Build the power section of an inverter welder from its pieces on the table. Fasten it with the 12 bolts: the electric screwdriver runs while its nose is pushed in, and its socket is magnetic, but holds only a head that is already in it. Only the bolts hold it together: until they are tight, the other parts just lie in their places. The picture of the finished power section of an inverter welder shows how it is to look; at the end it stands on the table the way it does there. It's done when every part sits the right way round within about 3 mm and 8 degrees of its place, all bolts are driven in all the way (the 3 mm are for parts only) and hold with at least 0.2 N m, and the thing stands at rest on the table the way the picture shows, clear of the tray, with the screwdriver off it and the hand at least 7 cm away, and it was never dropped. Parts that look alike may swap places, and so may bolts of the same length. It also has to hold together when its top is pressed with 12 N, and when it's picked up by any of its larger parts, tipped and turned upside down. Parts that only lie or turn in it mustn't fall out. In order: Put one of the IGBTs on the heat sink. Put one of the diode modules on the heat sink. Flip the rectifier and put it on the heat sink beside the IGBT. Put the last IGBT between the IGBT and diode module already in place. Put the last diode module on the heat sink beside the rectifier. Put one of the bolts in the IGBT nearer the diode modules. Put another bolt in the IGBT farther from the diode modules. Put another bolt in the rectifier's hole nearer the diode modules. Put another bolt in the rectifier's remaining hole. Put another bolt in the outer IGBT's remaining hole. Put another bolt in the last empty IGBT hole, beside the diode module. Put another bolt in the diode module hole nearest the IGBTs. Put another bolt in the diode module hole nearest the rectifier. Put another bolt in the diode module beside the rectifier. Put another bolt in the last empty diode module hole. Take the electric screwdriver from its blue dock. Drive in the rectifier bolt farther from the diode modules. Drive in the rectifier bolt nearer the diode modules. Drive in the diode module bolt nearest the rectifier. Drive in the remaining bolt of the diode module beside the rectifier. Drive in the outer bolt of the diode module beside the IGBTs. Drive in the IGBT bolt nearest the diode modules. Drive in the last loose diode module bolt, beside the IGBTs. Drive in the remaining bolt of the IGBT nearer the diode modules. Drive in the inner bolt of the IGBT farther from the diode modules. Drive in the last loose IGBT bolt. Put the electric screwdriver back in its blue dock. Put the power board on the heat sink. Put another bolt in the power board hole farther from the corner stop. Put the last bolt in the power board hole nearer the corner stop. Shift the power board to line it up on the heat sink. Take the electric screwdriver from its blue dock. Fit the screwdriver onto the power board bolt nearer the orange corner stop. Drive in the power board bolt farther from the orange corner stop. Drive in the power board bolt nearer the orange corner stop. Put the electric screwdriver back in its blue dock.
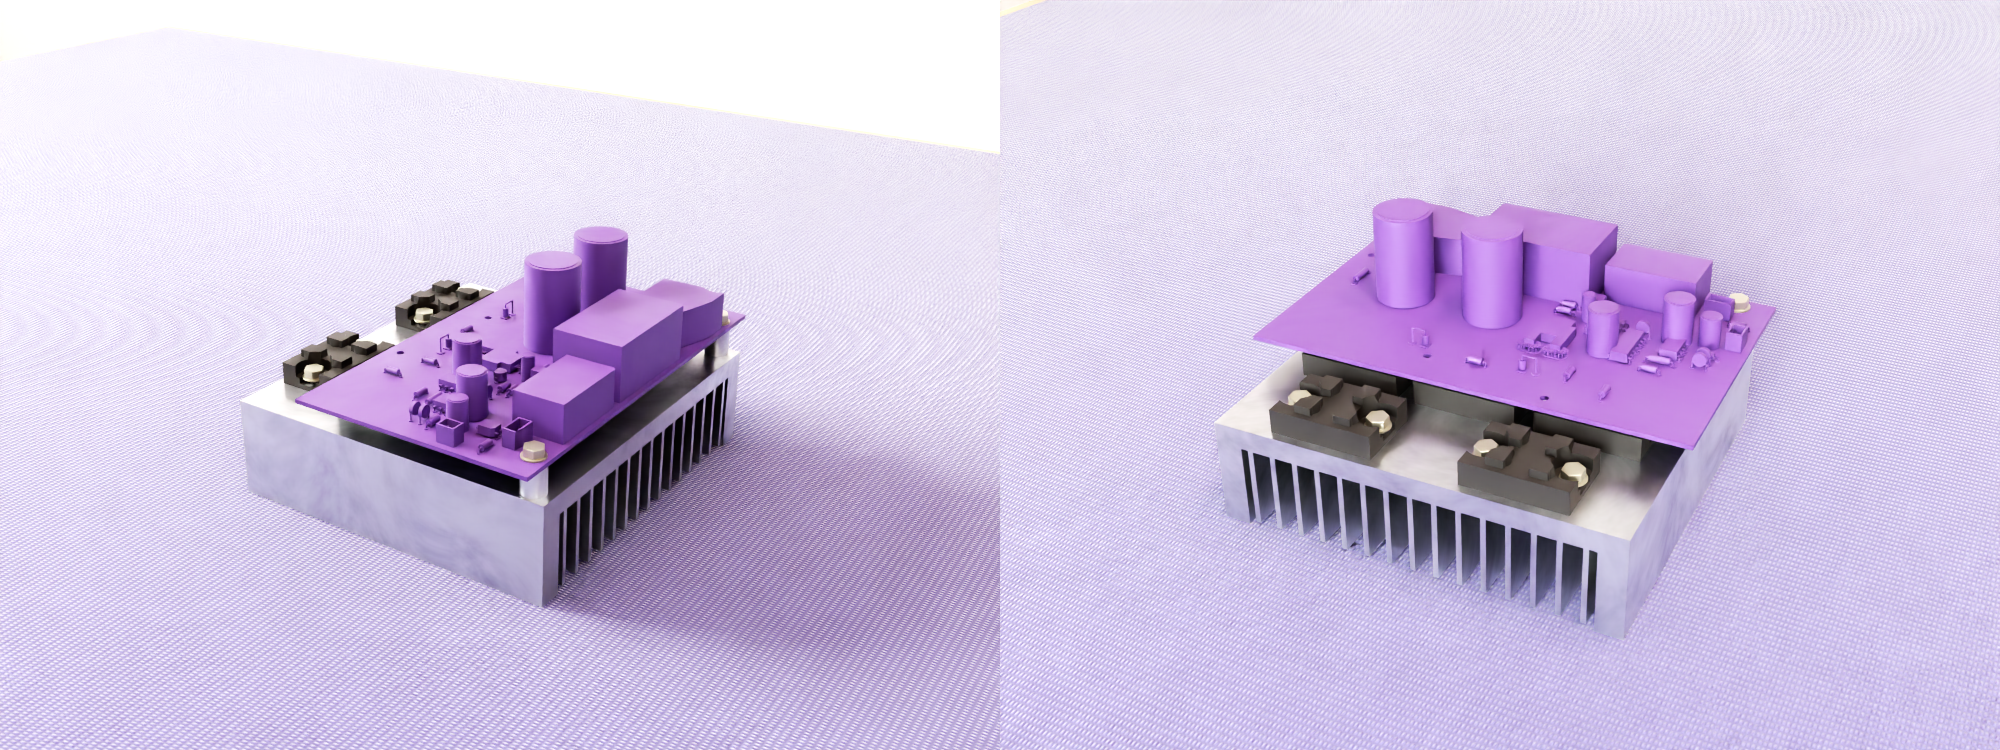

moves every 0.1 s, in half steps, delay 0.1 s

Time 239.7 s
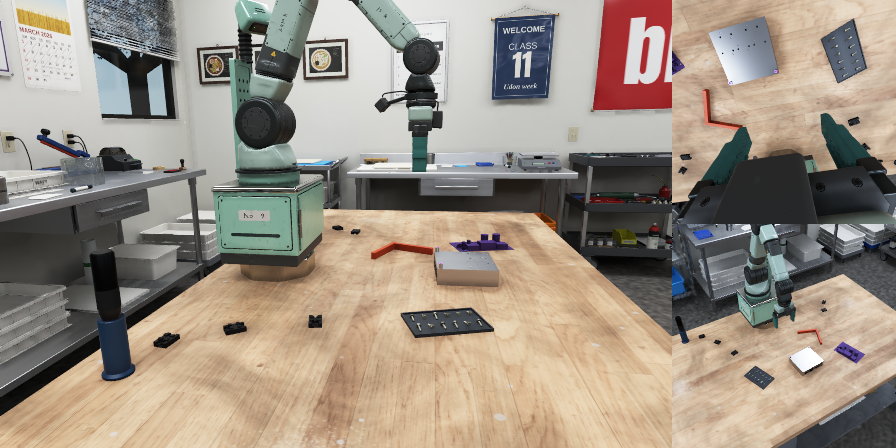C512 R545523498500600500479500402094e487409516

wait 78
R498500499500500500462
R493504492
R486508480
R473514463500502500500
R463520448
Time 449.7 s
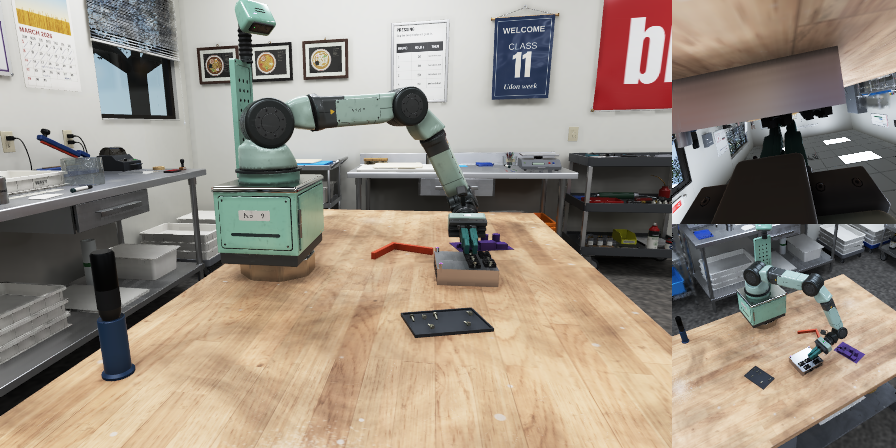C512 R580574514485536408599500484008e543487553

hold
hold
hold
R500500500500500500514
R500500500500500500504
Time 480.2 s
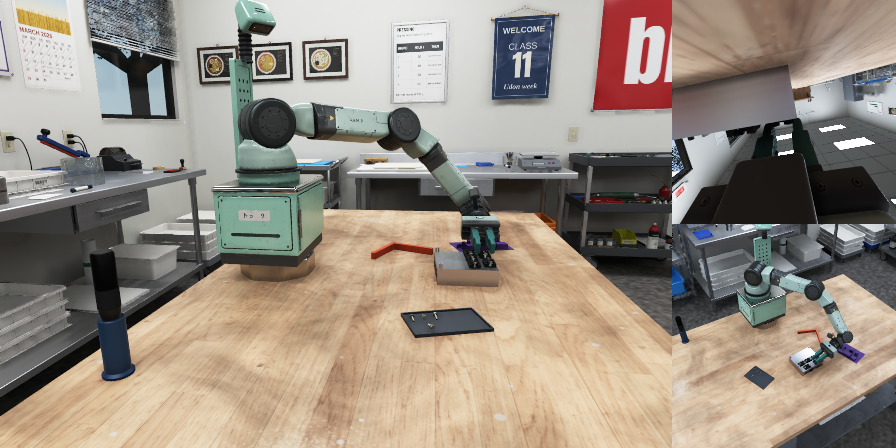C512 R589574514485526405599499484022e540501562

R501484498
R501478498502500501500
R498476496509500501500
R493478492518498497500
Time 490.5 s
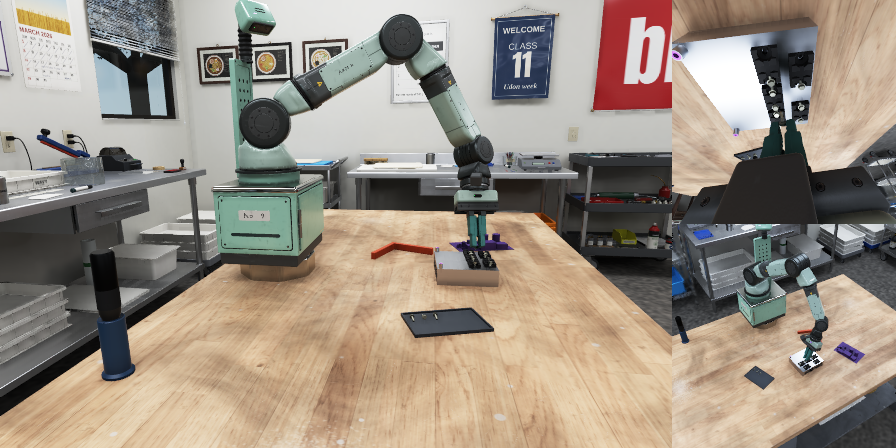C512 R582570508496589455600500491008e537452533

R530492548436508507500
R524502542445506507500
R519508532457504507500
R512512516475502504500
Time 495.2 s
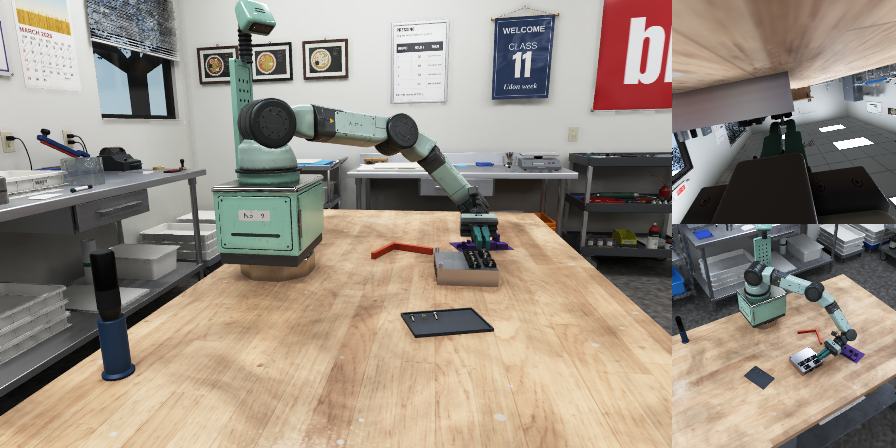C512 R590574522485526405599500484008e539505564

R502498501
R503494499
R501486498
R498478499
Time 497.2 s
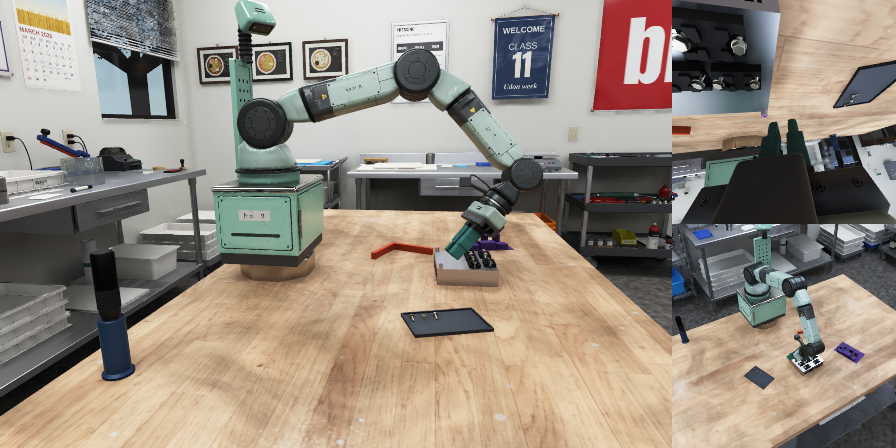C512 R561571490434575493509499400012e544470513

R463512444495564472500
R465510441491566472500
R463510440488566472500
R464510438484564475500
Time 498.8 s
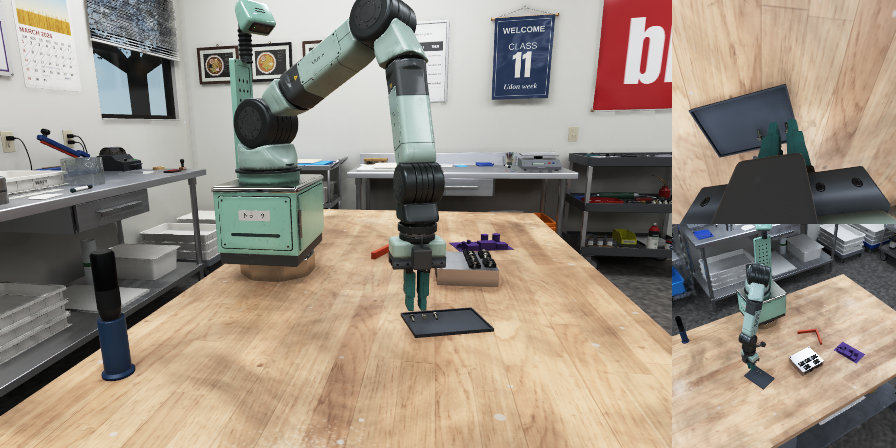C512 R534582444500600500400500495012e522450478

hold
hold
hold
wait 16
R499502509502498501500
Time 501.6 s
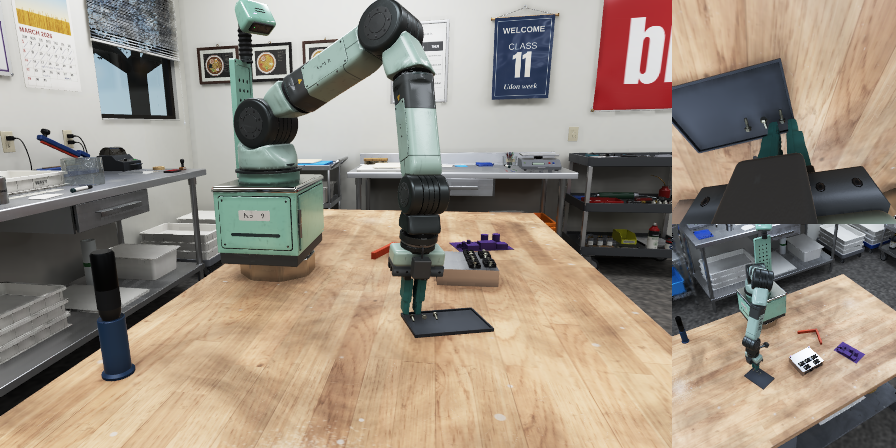C512 R533587453493599510401494491012e526455480

R500506500
R500502500
R500502500500500500488
hold
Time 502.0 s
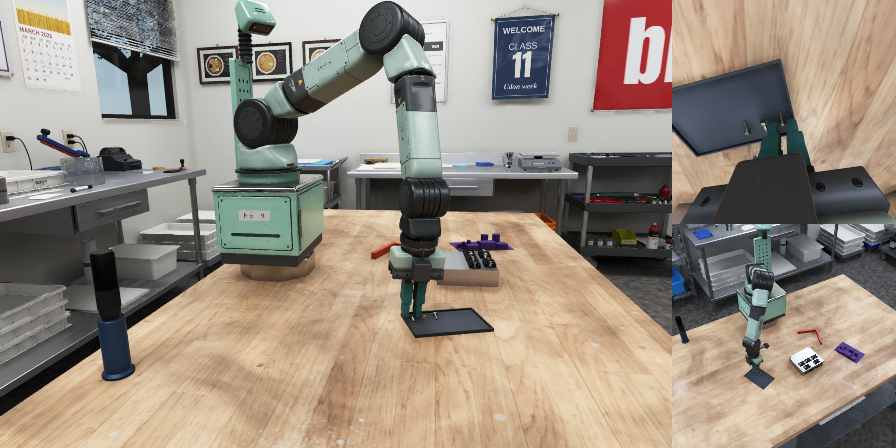C512 R533588453493599510401494492012e527456479

hold
hold
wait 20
R500496500
R500492500
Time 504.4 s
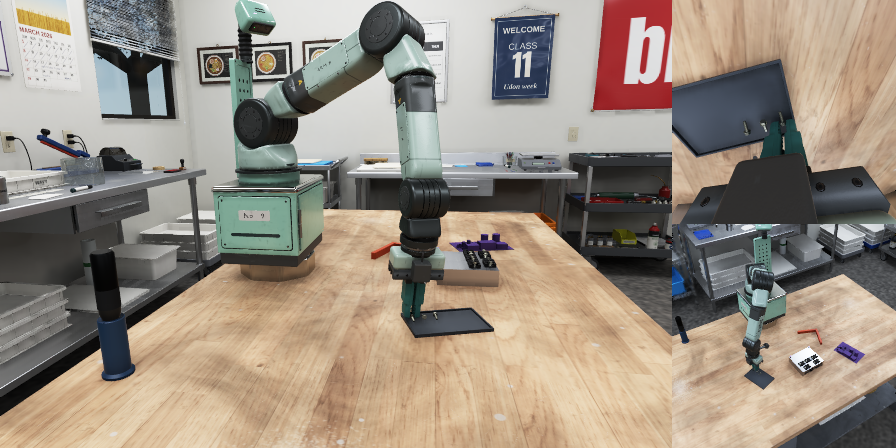C512 R533589453493599510401494492008e527456479

R500484500
R499480502500498500500
R506474510500490500500
R514470520500480500500
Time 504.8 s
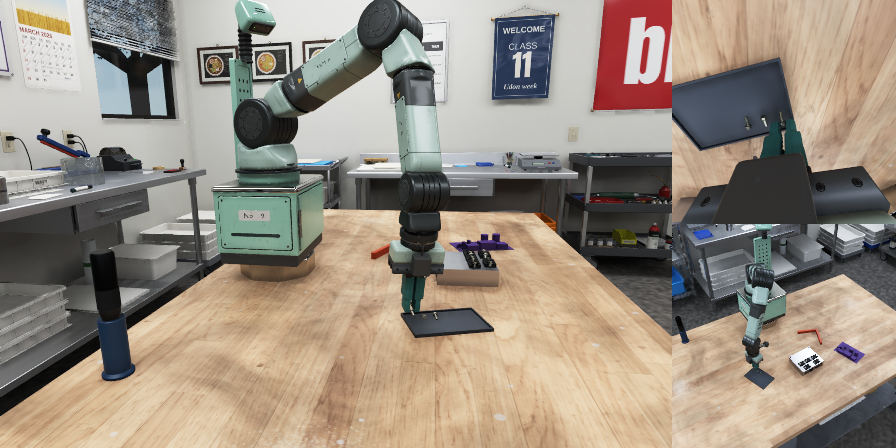C512 R533585453493599510401494491008e526454480

R526470536503464499500
R531474550504450500500
R540478562503436499500
R546480568501430498500
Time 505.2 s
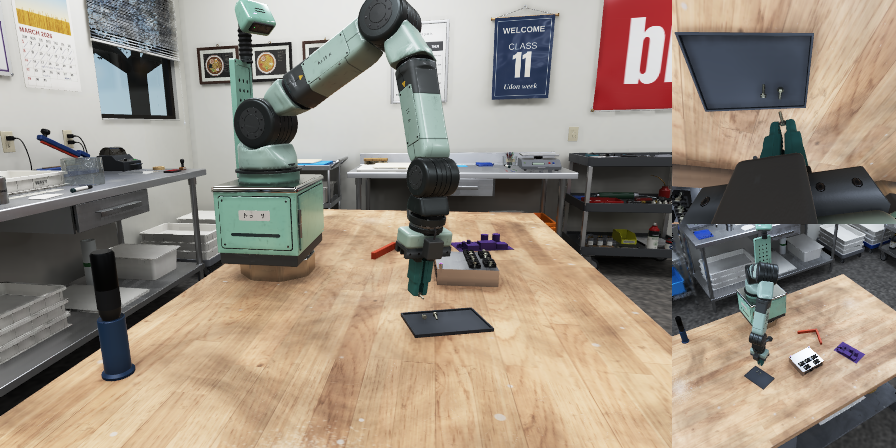C512 R538579461490599509407495463008e526449487

R549482572499426497500
R548484574499426497500
R549486575499424497500
R545488570499428497500
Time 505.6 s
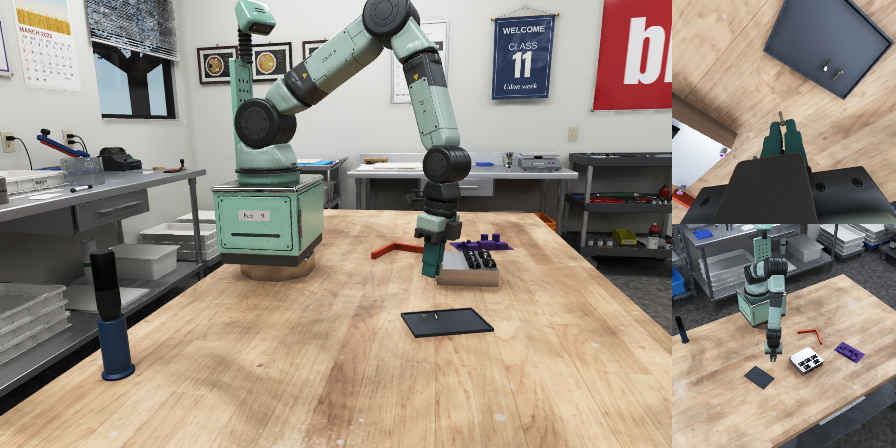C512 R547576474489599504433496426008e529445498

R547488571501428498500
R548488574503426499500
R548492574502426504500
R543494569502428508500
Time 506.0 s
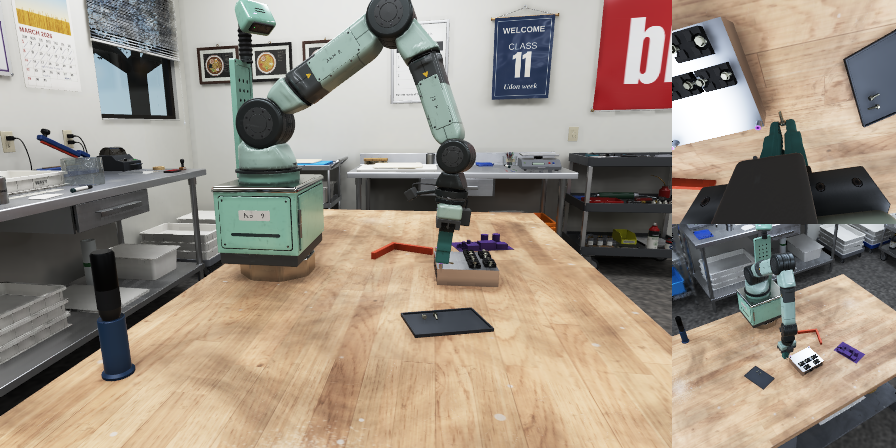C512 R557573491489599498486497401008e530443509

R542494571501428514500
R541492565498432520500
R540492562492434526500
R536492558487436530500
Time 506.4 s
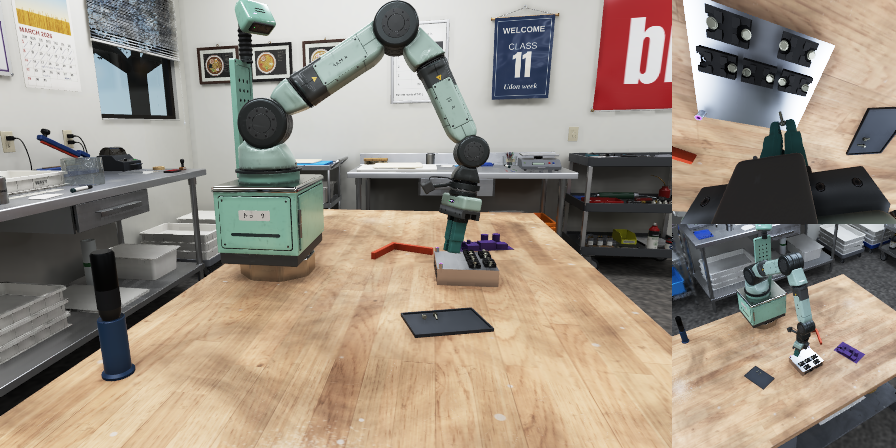C512 R565572503482598492530498405008e534445519

R534492552481440533500e524550590
R534492545473444535500
R532492541466446536500
R531492539458448536500
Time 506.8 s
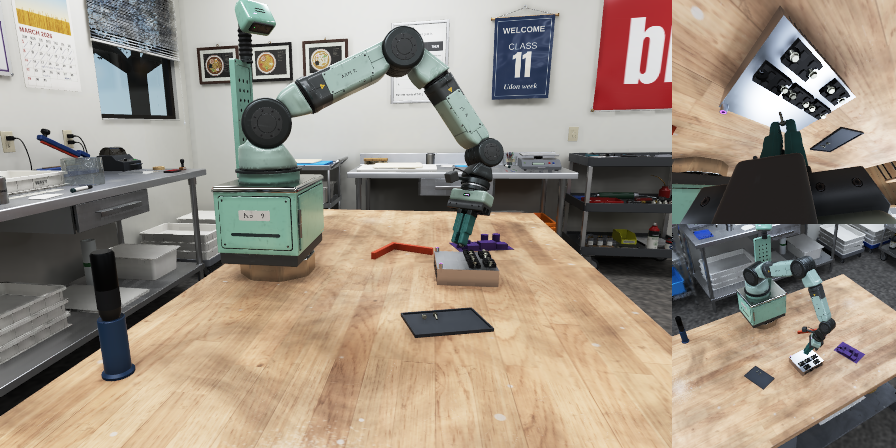C512 R572570514468590469568499427008e538455536

R529494533456454532500
R529496530453458529500
R524502526459464523500
R520508521466472515500
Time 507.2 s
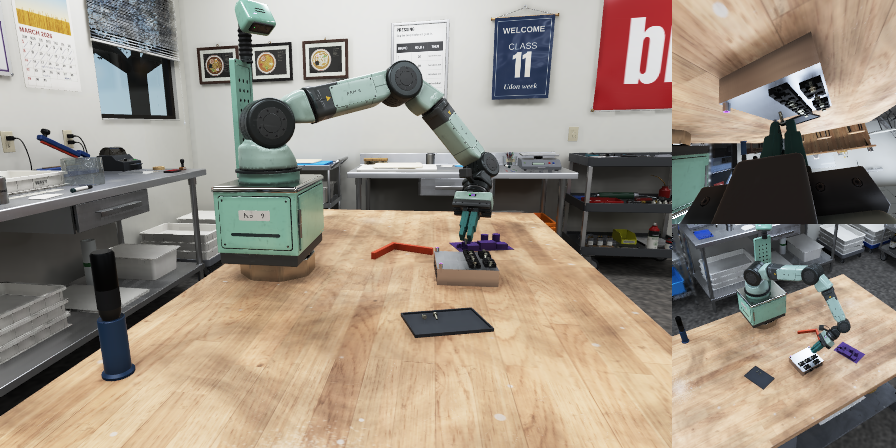C512 R579569522467564430590500457008e540472555

R513510510479484509500
R508510507488490505500
R503508502
hold
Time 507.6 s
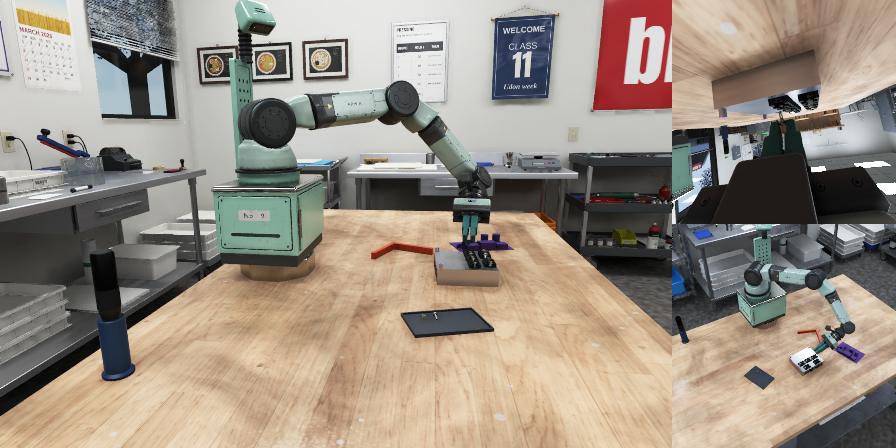C512 R582571525472552419595500467008e539484563

hold
hold
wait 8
R500502500
R501510498
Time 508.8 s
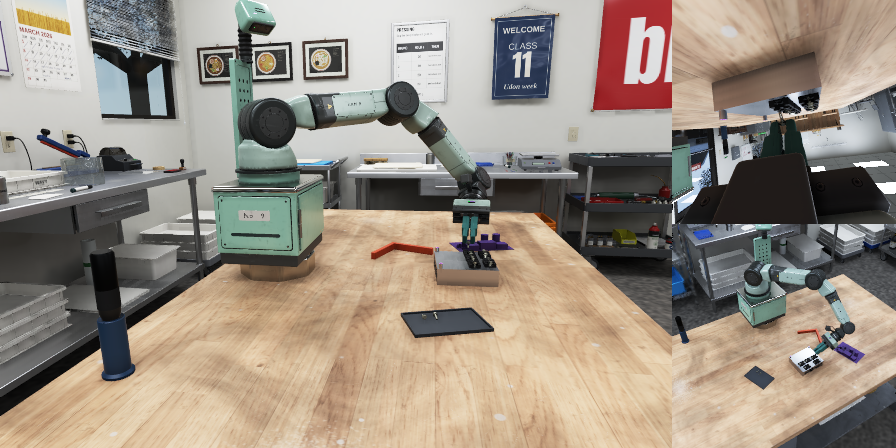C512 R581571525472552419595500467008e539484563

R501514498
R500514500
R500508500
R498506499
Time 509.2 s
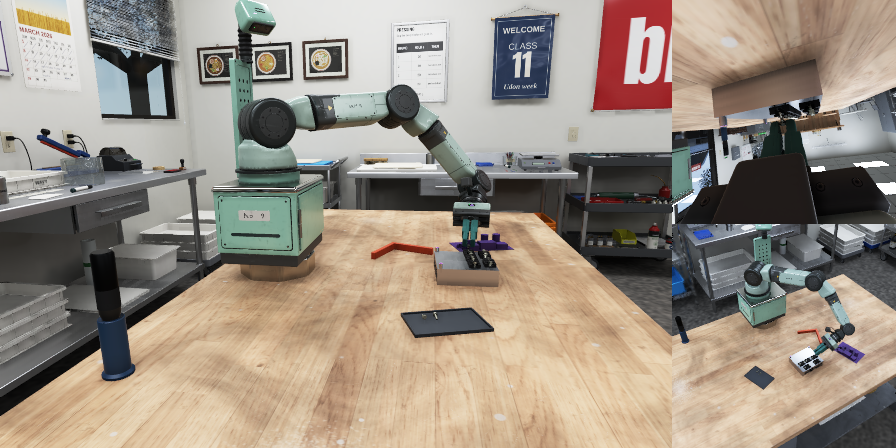C512 R582573525472552419595500467008e540486563

R499504497
hold
R498502499
R498502499
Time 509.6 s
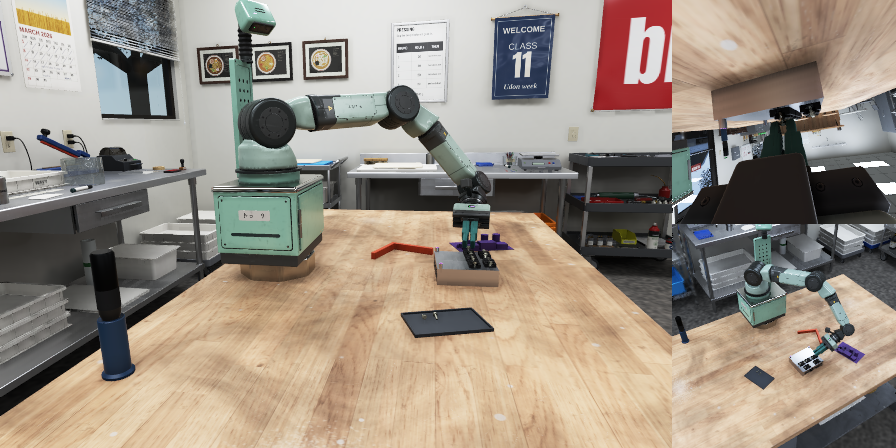C512 R581574524472552419595500467008e540487563

R498504499497500501500
R498502499495500501500
R500500500491500504500
R499500502482500508500
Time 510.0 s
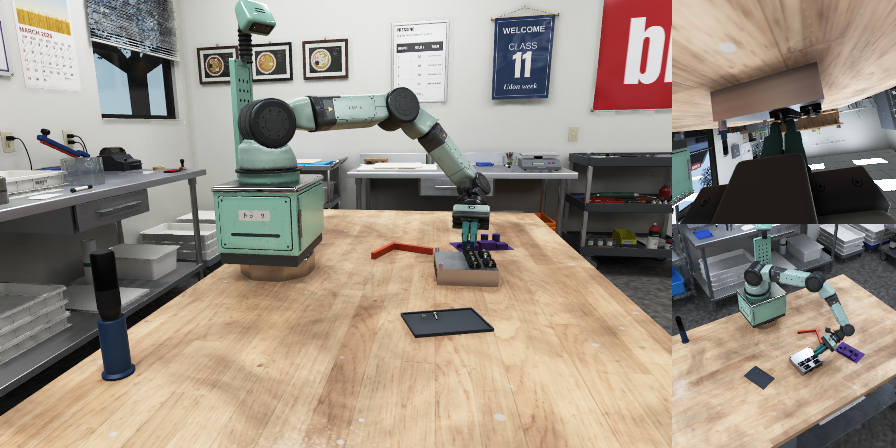C512 R581574524472550418595499468008e540488563

R501500503473500510500
R502500504471500511500
R502500504473500510500
R500500504482500508500
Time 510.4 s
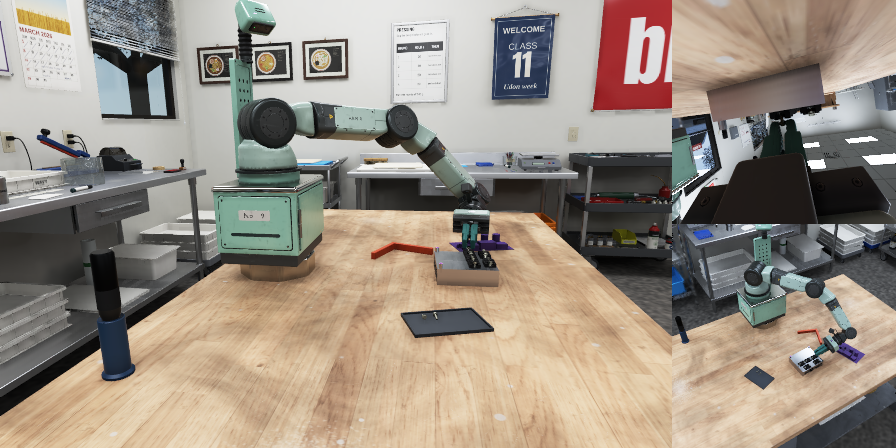C512 R582574525469533411595500467008e539500565

R499500502489500503500
R500500500495500501500
hold
hold
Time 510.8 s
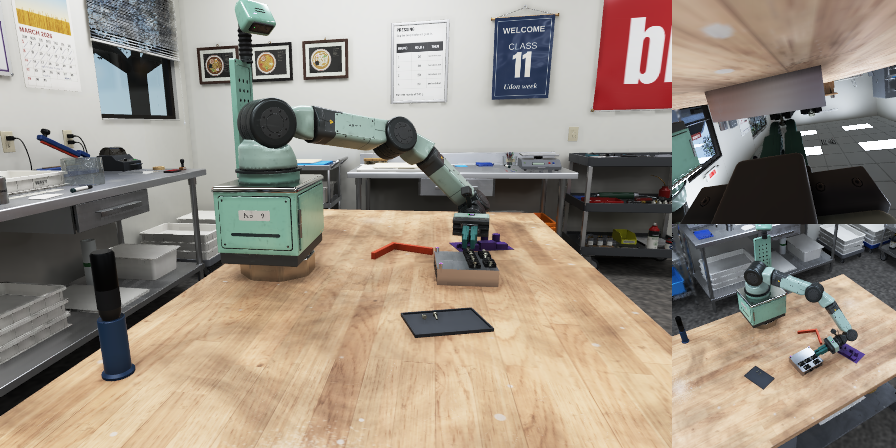C512 R582574525469526409595500468008e538507565

hold
hold
hold
hold
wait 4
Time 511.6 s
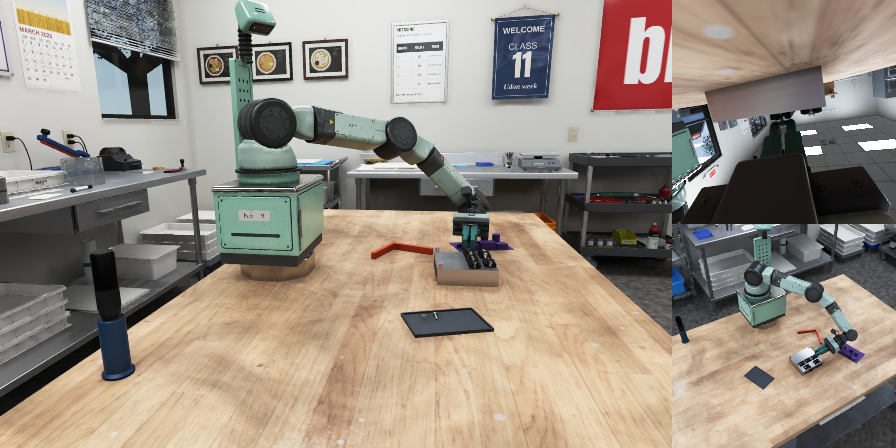C512 R582574525469526409595500467008e538508565

hold
hold
hold
hold
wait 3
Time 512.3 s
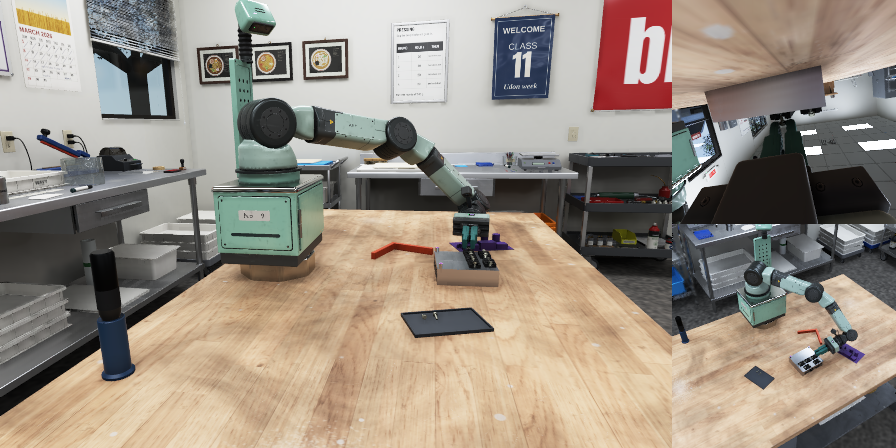C512 R582574525469526409595500467008e538508565

hold
hold
hold
hold
hold
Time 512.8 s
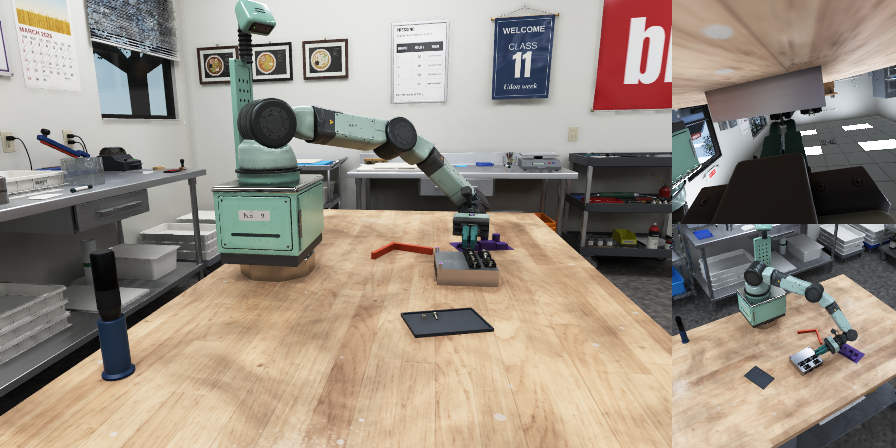C512 R582574525469526409595500467008e538508565

hold
hold
hold
hold
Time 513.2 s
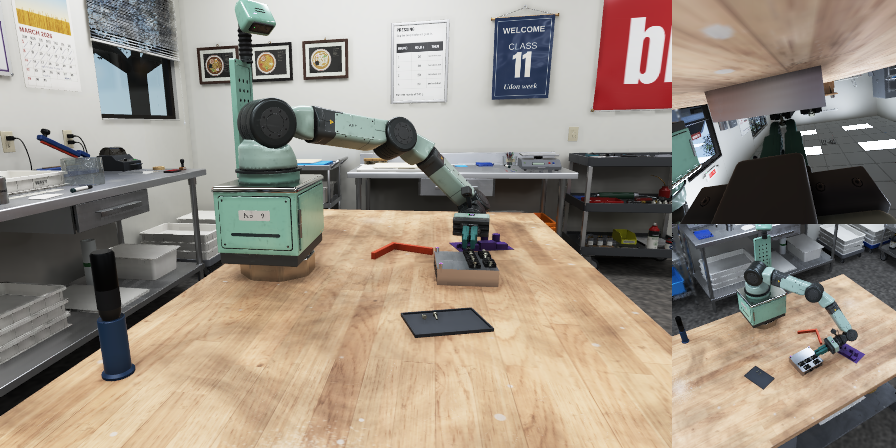C512 R582574525469526409595500467008e538508565

hold
hold
hold
hold
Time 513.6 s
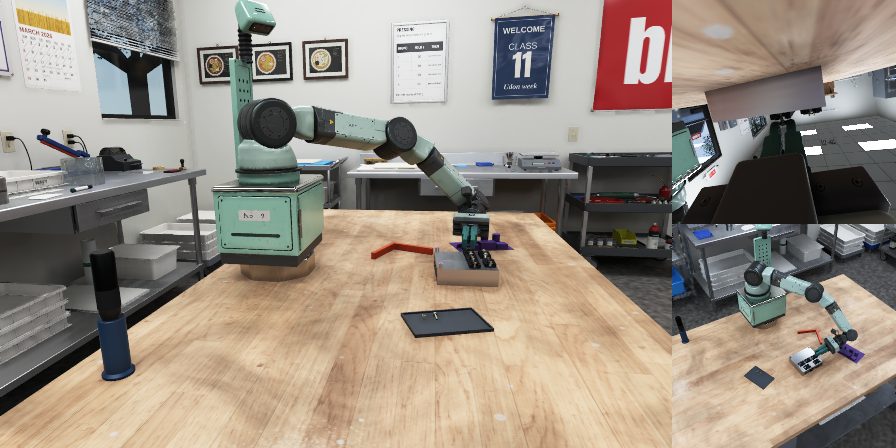C512 R582574525469526409595500467008e538508565

hold
hold
hold
hold
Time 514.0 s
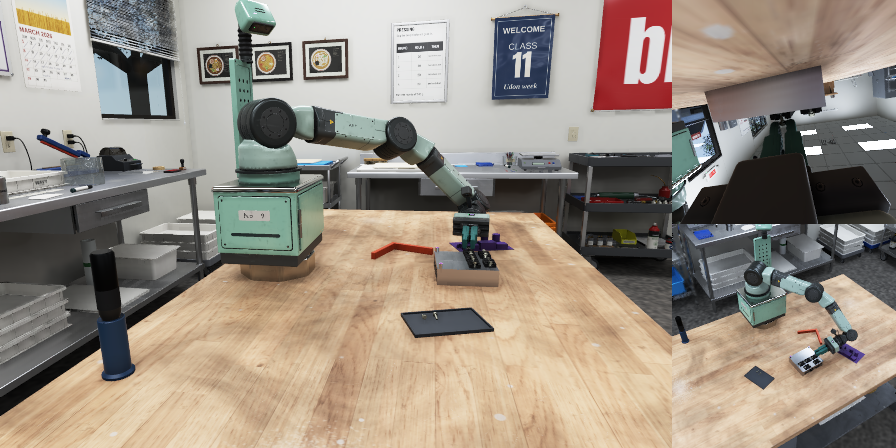C512 R582574525469526409595500467008e538508565

hold
hold
hold
hold
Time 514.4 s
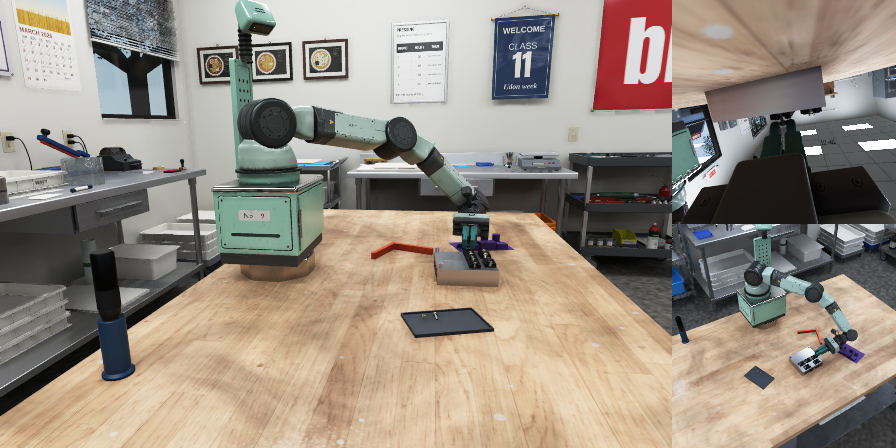C512 R582574525469526409595500467008e538508565

hold
hold
hold
hold
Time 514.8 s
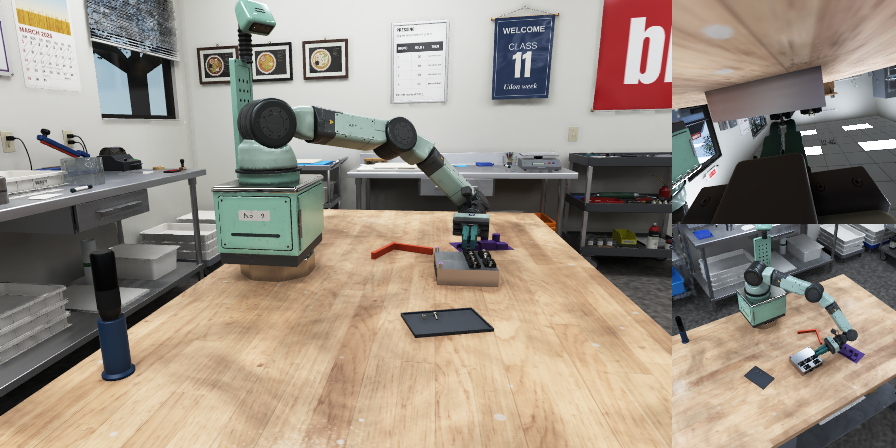C512 R582574525469526409595500467008e538508565

hold
hold
hold
hold
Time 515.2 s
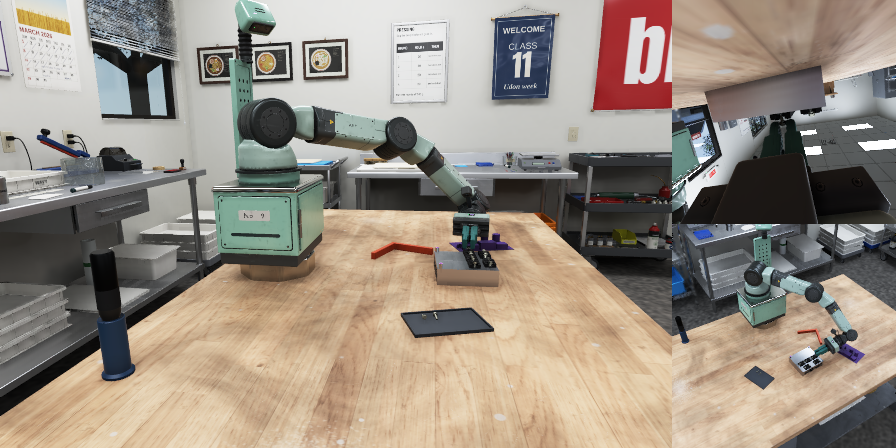C512 R582574525469526409595500467008e538508565

hold
hold
hold
hold
